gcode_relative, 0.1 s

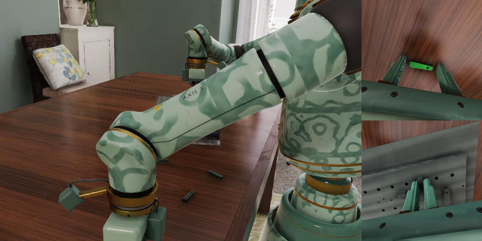R 439 -31 99, 0 1 -100, -35 94 1, 10. L 298 633 12, 0 0 -100, 23 -97 0, 60. Base. Camera 97 986 391, 34 -89 -31, -93 -37 4

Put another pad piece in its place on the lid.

T1 G91 G1 X0.0 Y0.4 Z0.5 A0.0 B0.0 C0.0 S25.4
T2 G91 G1 X0.2 Y0.2 Z-0.5 A0.0 B0.0 C0.0 S20.4
